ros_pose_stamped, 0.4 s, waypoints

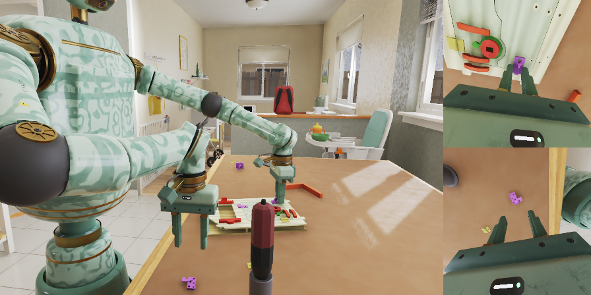R 385 -170 92, 0 0 -100, -100 0 0, 45. L 590 225 44, 0 0 -100, -25 97 0, 19. Base. Camera 529 -715 410, -14 97 -20, 99 14 0
right_pose: {position: {x: 0.3846, y: -0.1703, z: 0.0915}, orientation: {x: -0.705, y: 0.709, z: 0.001, w: 0.001}}
right_gripper: {position: 0.0447}
left_pose: {position: {x: 0.5905, y: 0.2249, z: 0.0441}, orientation: {x: -0.127, y: 0.992, z: 0.001, w: 0.001}}
left_gripper: {position: 0.0190}
base: {forward: 0.0000, left: 0.0000, turn_left: 0.000}

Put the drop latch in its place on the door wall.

right_pose: {position: {x: 0.3844, y: -0.1705, z: 0.0917}, orientation: {x: -0.706, y: 0.708, z: 0.000, w: 0.002}}
left_pose: {position: {x: 0.5911, y: 0.2243, z: 0.0378}, orientation: {x: -0.126, y: 0.992, z: 0.001, w: 0.001}}
left_gripper: {position: 0.0093}
base: {forward: 0.0000, left: 0.0001, turn_left: 0.000}
